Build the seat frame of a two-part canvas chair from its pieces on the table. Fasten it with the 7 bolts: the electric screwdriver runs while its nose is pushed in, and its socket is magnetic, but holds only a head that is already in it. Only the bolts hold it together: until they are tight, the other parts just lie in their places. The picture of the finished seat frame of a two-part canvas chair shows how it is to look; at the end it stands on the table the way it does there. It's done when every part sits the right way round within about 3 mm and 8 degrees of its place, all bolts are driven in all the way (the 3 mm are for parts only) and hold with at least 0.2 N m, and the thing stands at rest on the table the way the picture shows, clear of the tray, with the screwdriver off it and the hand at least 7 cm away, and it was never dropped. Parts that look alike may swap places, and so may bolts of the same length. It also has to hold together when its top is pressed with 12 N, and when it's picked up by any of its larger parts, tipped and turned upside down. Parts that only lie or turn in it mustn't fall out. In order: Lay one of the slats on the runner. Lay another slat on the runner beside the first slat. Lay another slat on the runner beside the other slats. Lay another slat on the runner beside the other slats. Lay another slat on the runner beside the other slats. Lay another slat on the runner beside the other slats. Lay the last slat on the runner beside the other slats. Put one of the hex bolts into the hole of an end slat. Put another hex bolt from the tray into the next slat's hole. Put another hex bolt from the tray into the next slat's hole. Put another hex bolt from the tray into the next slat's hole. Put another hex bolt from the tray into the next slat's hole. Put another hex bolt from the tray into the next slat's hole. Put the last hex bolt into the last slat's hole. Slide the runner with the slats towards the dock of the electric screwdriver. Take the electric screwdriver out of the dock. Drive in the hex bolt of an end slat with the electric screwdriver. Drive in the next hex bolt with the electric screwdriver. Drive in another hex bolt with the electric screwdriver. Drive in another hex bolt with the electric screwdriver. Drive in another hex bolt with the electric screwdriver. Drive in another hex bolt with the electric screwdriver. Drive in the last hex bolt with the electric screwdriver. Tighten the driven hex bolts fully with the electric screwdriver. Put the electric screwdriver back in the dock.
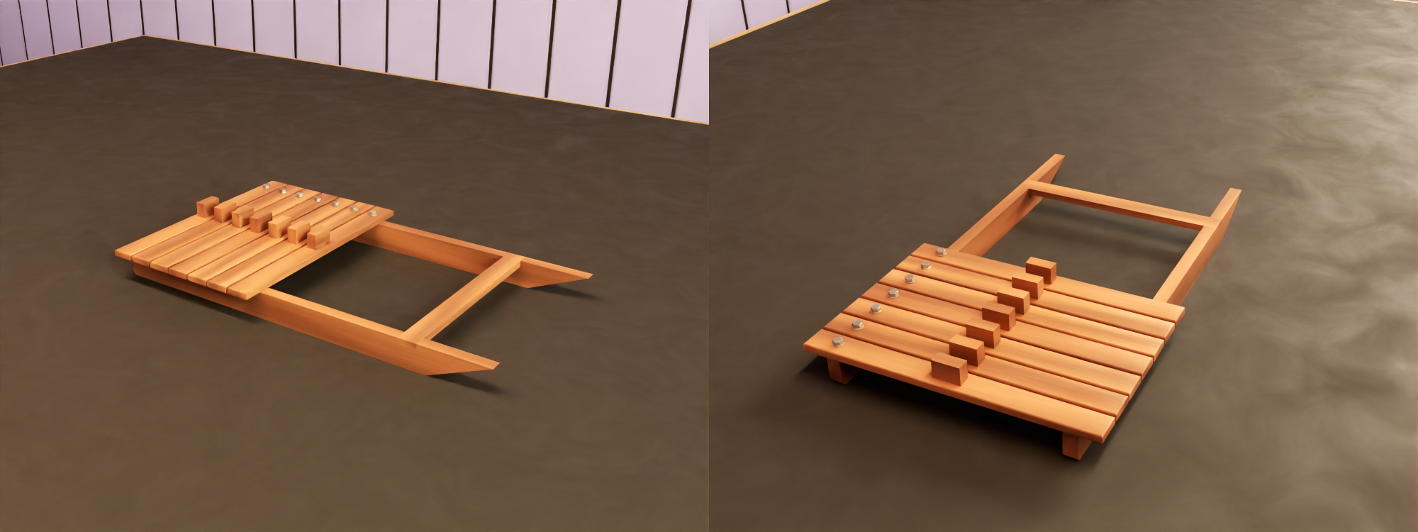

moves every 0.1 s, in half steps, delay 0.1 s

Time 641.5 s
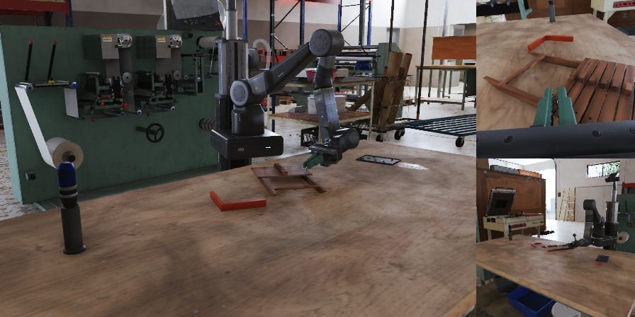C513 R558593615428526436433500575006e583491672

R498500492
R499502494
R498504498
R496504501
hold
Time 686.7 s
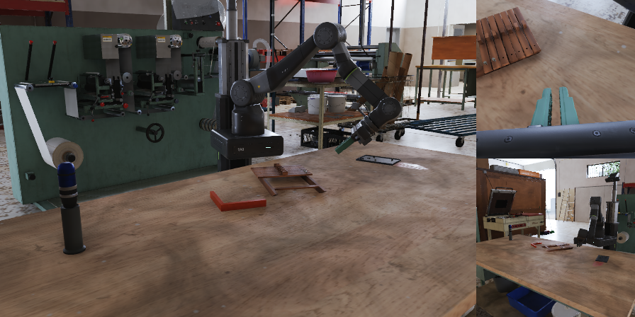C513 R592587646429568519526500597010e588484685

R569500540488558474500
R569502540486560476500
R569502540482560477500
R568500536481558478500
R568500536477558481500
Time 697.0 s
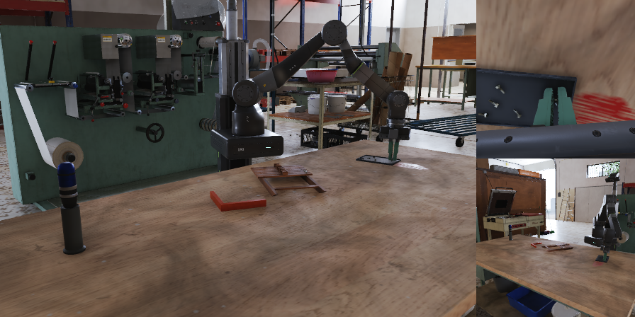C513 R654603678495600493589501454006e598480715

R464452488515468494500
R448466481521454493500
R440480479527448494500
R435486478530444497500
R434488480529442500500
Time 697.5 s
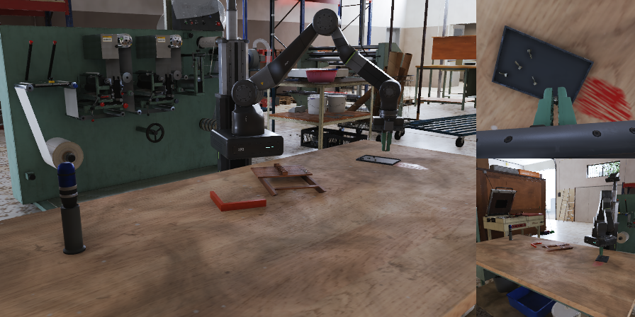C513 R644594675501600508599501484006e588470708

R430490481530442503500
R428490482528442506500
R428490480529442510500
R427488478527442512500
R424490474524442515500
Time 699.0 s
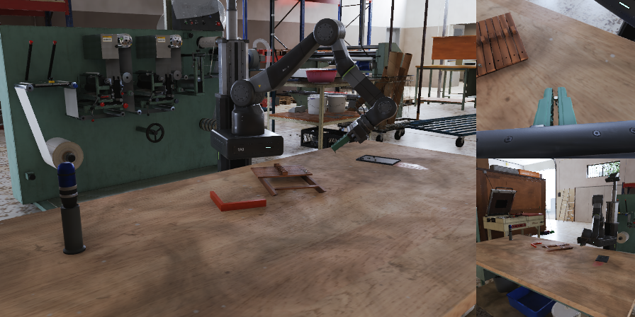C513 R587587653423563511513499599006e589481690

R431496458494440528500
R435498458492440528500
R437498457490442527500
R440500461487444524500
R447506465486448520500
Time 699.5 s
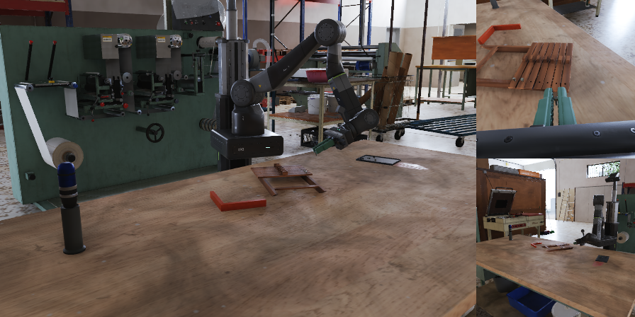C513 R568586641415540464461499592006e590481691

R459516473489460515500
R468522479494474510500
R478522485497486503500
R484518491498494500500
R491512496
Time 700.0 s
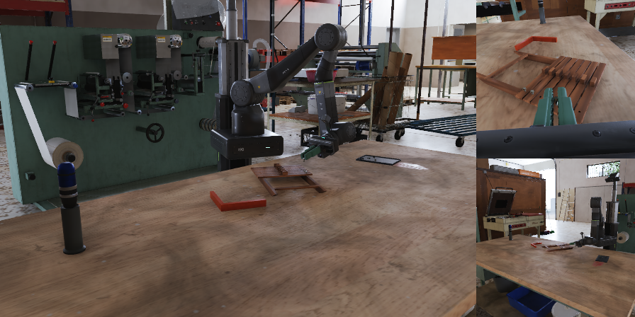C513 R558590634427526437434499575006e589486685

R495506497
R496502501
hold
hold
hold
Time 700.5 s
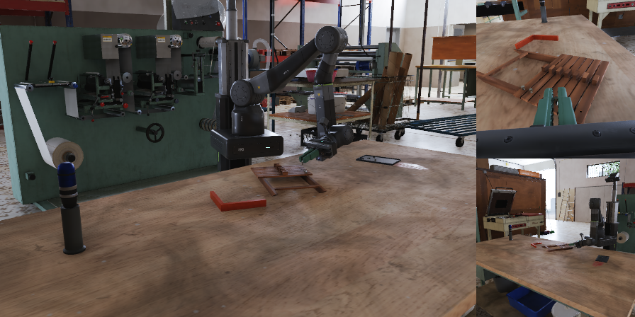C513 R557592633427526436434500575006e589488683

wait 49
R498500498
R499500494
R498498490
R496498491
R496500491
R498502490
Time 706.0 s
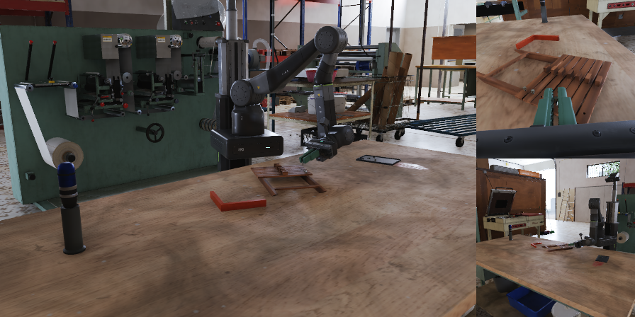C513 R557592631427526436434500575006e589488682

R497502488
R496500491
R496498491
R498498490
R498500490
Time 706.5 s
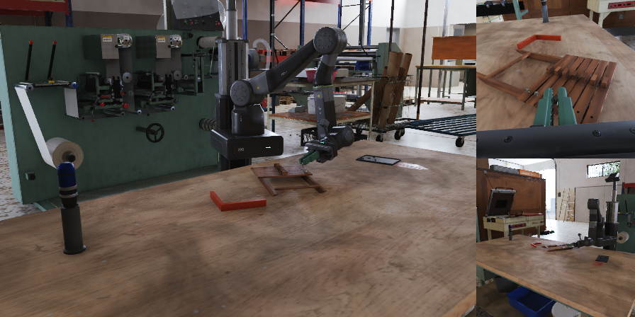C513 R557593629427526436434499575006e588489680

R498500490
R498500490
R498500490
R498500490
R498500490
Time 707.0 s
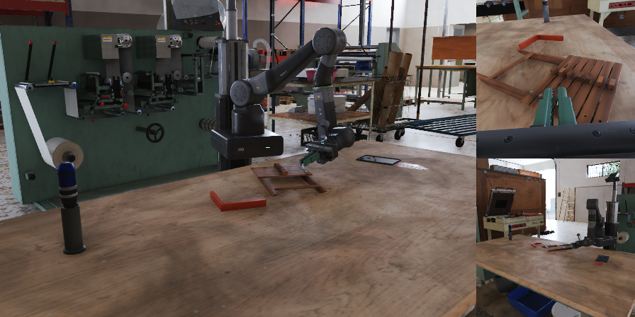C513 R557593626427526436434500575006e587490678

R496500491
R496500491
R496502491
R497504495
R498504498
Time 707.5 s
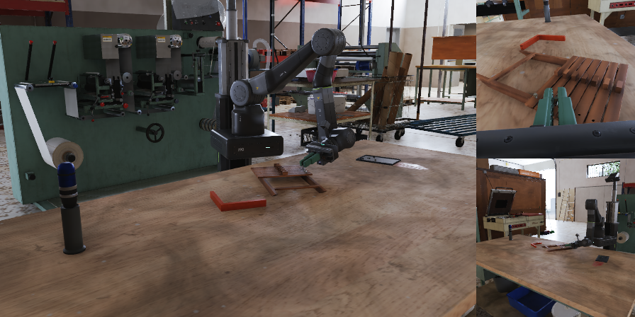C513 R556594623427526436434499575006e585490676

hold
R498502500
hold
hold
R498500502
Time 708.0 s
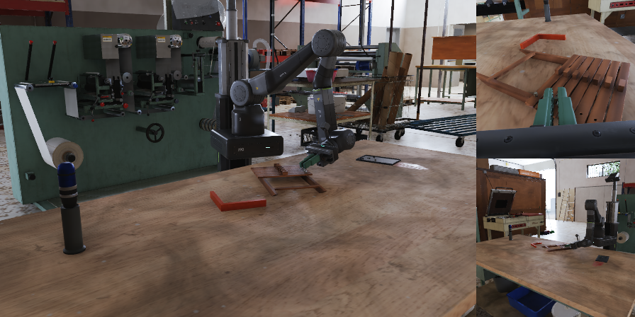C513 R556595622427526436434500575006e586491675

hold
R498504500
R498504500
R498504502
R498502502
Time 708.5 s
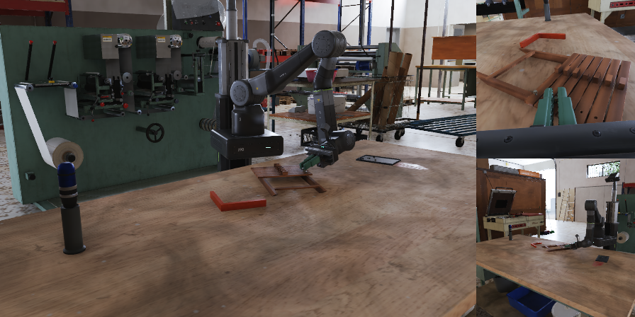C513 R556596622427526436434500575006e586492675

hold
R498500500
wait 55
R498500500500500500514
R498500500500500500508
hold
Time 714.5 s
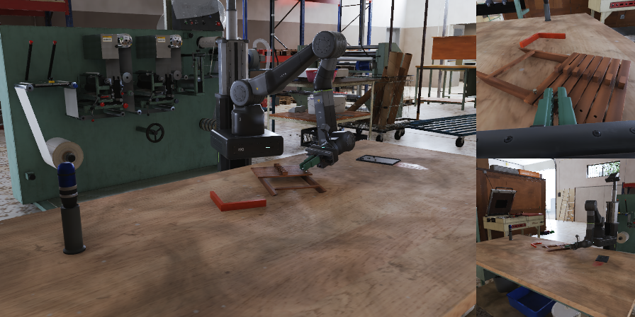C513 R556596623427525436434499575006e586493675

hold
hold
R499494504
R504488507
R513480513502498498500
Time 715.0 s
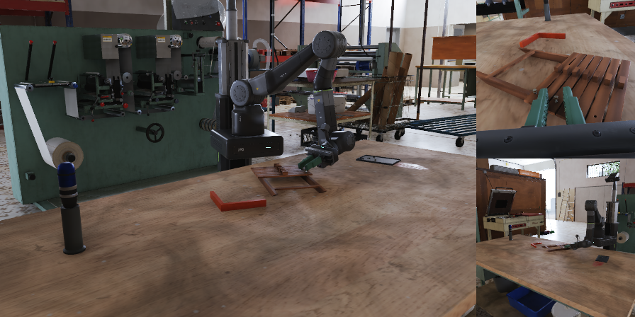C513 R556596623427526436434499575020e586493675

R523472519503498495504
R536470531511494487500
R553474543521486477500
R564482553532480468500
R569492558541476464496
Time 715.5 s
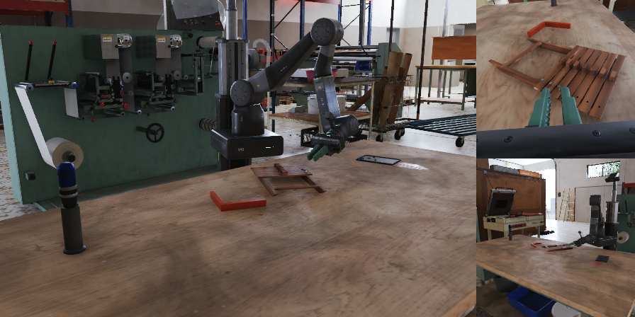C513 R567589631437541435428500570014e586481685

R574498561545472463500
R578500564545470465500
R581498568549468470500
R582498571549464474500
R585498575548460477500
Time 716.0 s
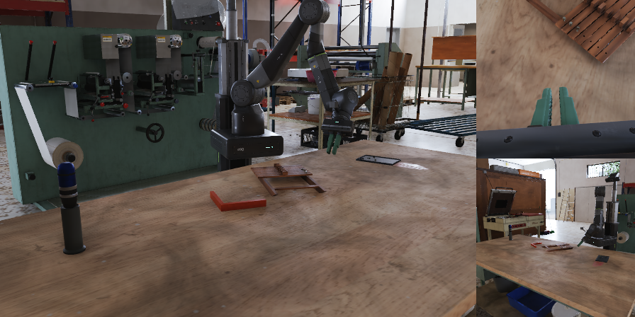C513 R587589648471581449412499547010e576461702

R585498577547458481500
R587498576546456487500
R588500578543454490500
R588502578542450494500
R583502577539448499500
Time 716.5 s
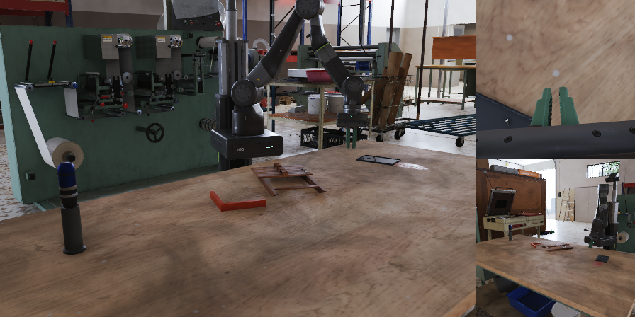C513 R611589668497598480400499509010e573455711

R579504574533448503500
R571504570528452504500
R556510557522460505500
R540516542515468505500
R524520525509480502500
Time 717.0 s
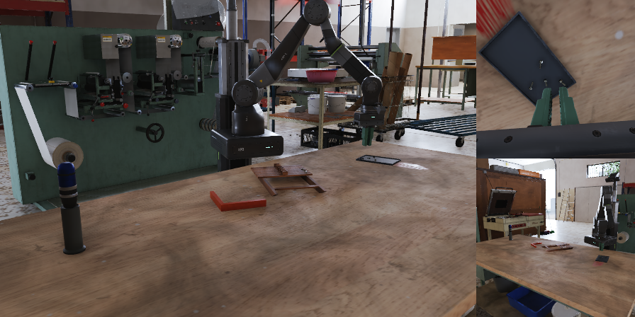C513 R630591685497600505406499466010e581460715

R513522511504490501500
R505518505
R498512502502500500500
R498504500
hold
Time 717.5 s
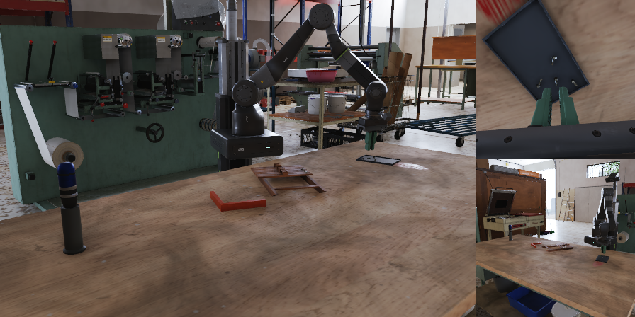C513 R632595687496600508408499460010e586465715

hold
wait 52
R500506498
R500518492
R503528487500502500500
R503532485
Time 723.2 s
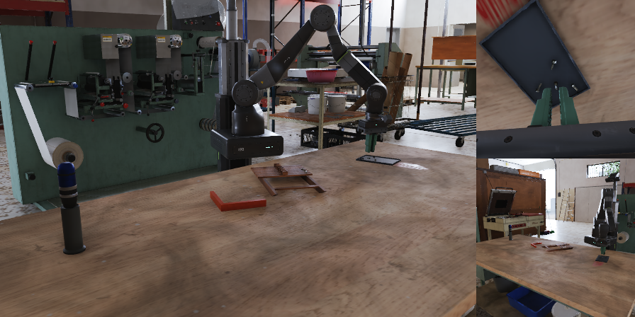C513 R633598686496600508408499460010e587466714

R502528489500502500500
R499522496
R500514500
R498508500
hold
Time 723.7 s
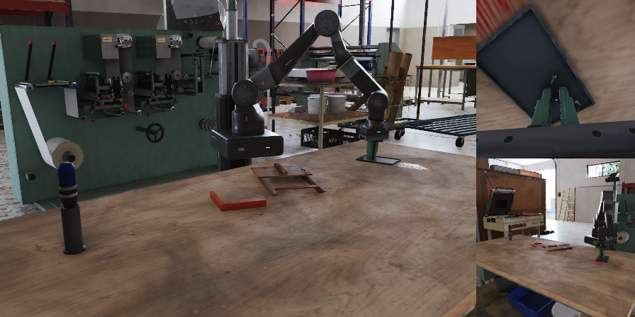C513 R634605684496600508408499461010e591471711

R498502500
R498502500500500500490
hold
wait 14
R498488500
R496470501500502500500
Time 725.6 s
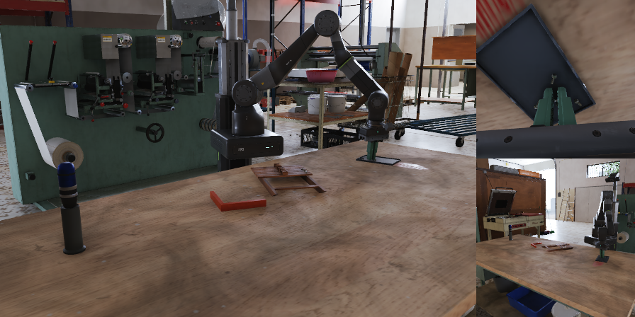C513 R634605684496600508408499461006e591472711

R488454494496508499500
R474448485493518497500
R454456471487530497500
R437472459481540496500
R425482450474546496500
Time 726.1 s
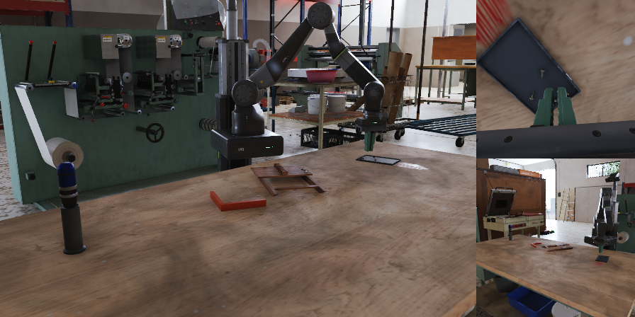C513 R629594681498600503403499474006e583463712

R416484446469550497500
R411486444466550502500
R409490445462548505500
R409492445457544508500
R412490448456542512500
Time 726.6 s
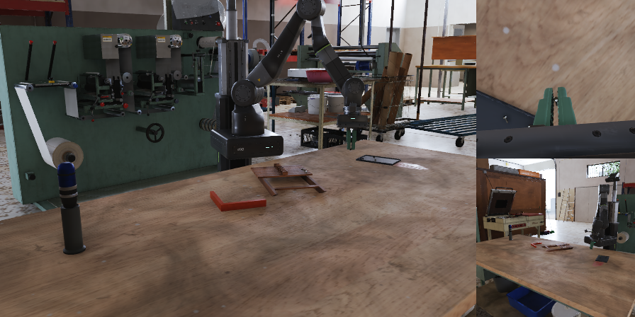C513 R606591667494597476402498519006e574456712

R412492448455540517500
R410494447454538521500
R412494448454534523500
R413492450453532527500
R415492454454530531500
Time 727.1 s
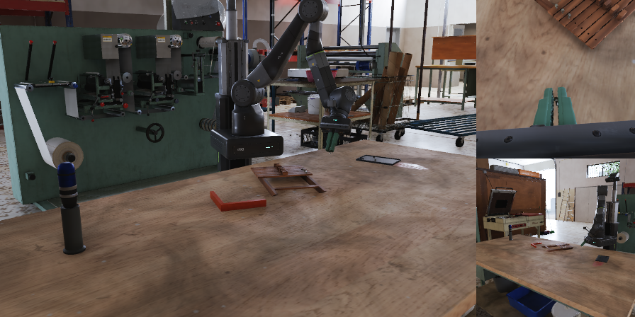C513 R583589653466577446415499552006e576460706

R418492457457528535500
R424494462459526536500
R431498467462522533500
R444506472473516527500
R458516477484510518500
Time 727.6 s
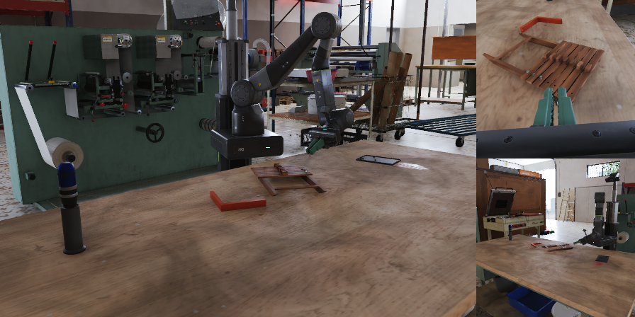C513 R563587642434538435430500571006e588477694

R472520486490506510500
R484520493
R491514498
R494508499
R498504498
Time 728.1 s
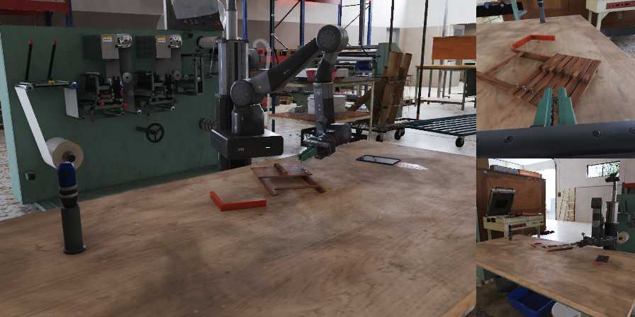C513 R557592638428526436434500575006e591487687

R498502500
hold
hold
hold
hold
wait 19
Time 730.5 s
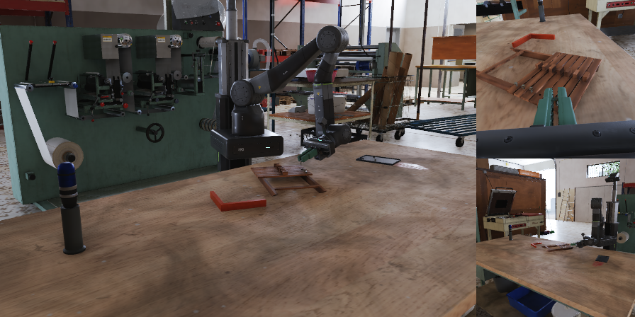C513 R556592638428526436434500575006e591488686

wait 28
R498498500
R497498497
R498498492
R498500490
R498500490
R498500490
R496498491
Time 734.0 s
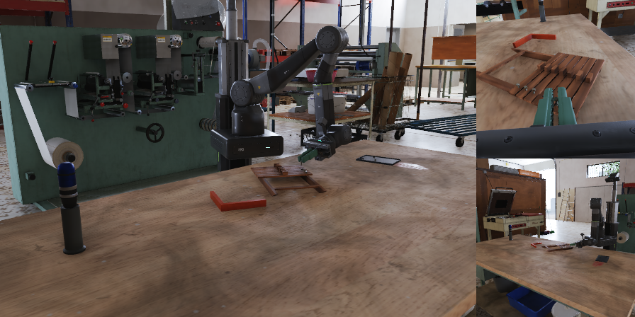C513 R556592636428526436434500575006e590488685

R496500491
R496500491
R498500490
R498498490
R496498491
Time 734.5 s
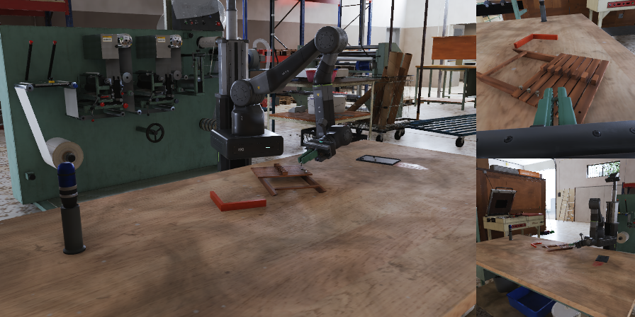C513 R556593633428526436434500575006e589488682

R496498491
R495500489
R495500489
R496500491
R496498493
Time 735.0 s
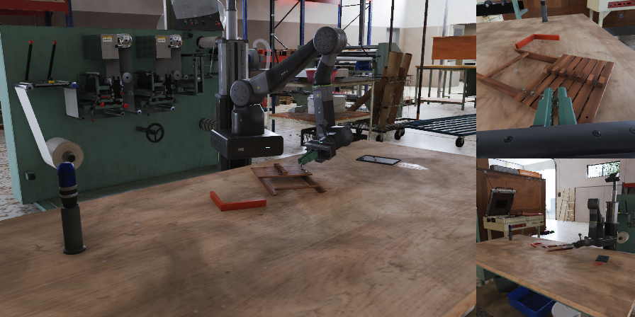C513 R556593630428526436434500575006e588489680

R496500493
R496500491
R499502494
R500504498
hold
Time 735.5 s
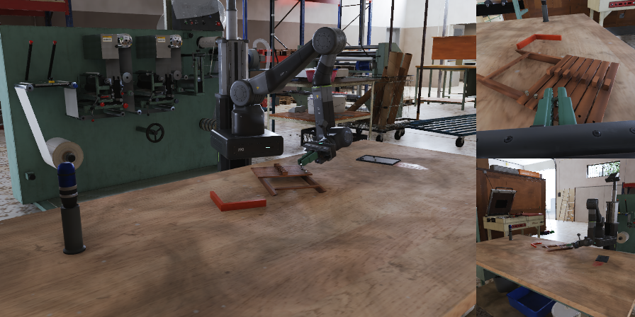C513 R555593627428526436434500575006e587489678

hold
R498500500
R498502502
R498502500
R498502500
